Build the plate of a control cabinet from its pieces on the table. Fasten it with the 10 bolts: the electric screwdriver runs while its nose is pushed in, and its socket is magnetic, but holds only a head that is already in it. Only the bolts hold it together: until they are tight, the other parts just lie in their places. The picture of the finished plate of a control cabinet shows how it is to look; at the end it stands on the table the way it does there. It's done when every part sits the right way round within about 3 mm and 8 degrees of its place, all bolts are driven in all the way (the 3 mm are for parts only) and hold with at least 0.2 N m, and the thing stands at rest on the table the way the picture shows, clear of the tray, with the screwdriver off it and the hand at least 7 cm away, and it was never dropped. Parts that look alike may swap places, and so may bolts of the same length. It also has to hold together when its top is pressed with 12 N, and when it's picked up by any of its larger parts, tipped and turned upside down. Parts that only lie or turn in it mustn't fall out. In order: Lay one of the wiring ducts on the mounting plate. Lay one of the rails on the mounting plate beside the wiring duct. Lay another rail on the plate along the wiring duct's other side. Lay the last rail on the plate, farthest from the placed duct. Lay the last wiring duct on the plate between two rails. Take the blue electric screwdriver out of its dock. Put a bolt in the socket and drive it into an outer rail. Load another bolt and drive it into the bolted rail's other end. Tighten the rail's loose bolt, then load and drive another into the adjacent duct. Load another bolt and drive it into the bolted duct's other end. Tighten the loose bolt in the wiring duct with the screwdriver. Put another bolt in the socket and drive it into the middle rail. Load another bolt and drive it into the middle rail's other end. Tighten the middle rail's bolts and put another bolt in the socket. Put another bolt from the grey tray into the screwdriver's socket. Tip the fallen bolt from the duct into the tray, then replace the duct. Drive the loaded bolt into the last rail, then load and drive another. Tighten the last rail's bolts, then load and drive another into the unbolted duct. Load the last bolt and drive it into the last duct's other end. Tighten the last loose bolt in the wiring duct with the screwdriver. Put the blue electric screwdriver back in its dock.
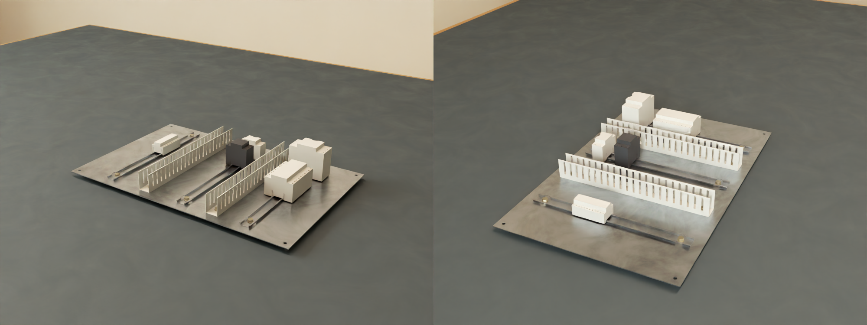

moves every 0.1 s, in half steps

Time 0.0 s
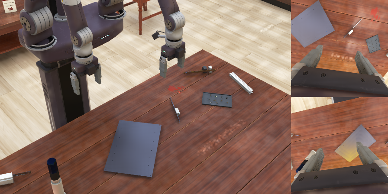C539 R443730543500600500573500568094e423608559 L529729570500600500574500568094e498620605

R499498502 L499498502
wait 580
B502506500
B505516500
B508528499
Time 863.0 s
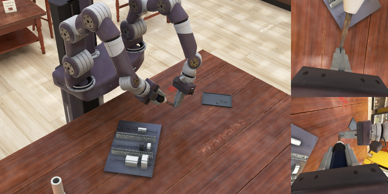C539 R518759561555572543556430545032e456659558 L537783576469592475438501578002e525673618

R502500505503500499500
hold
R498496504
R496494503
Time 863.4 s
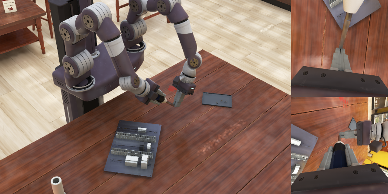C539 R518758561555572543556430544032e456659558 L537783576469592475438500578002e525673618

R496494503
R497496501
hold
hold
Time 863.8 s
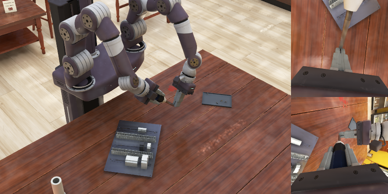C539 R517758560555571543556430544032e455658557 L537782576469592475438501578002e525673618

hold
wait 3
R500498504
hold
R501502507
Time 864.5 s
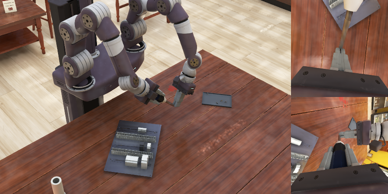C539 R518758560555571543556430544032e455658558 L537782576469592475438500578002e525673618

R502504508
R505504507
R503502506
R502502505
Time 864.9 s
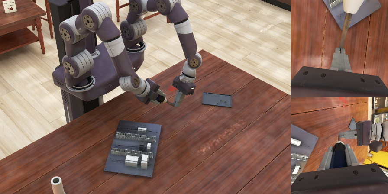C539 R518759561555572543556430544032e456659558 L537783576469592475438501578002e525673618

hold
R500500504
R498496504
R495494502
R495494502
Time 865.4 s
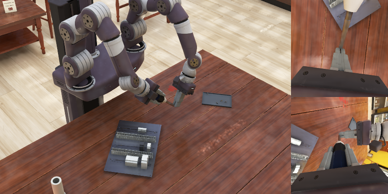C539 R518758560555571543556430544032e456658558 L537782576469592475438500578002e525673618

R496496503
hold
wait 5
R497496501
R496494500
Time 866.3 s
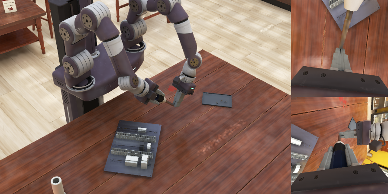C539 R517758560555571543556430544032e455658558 L537782576468591474438500578002e525673618

R493490496
R491486491
R491484488
R493486492
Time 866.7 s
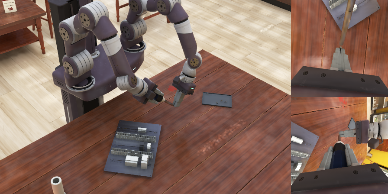C539 R516755558555571544556429544032e454657557 L536782576468591474438501578002e525673618

R496490495 L497500501
hold
hold
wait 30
R499500502
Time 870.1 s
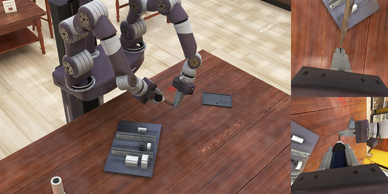C539 R516755558555571544556429544032e453657557 L536782576468591474438500578002e525673618

R500502504
R502506508
R502508508
R502506508
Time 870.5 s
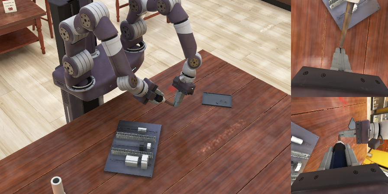C539 R516757559555571544556430544032e454658557 L536782576469591474438501578002e525673618

R502504505 L499496502
R500500504
R499498502
hold
hold
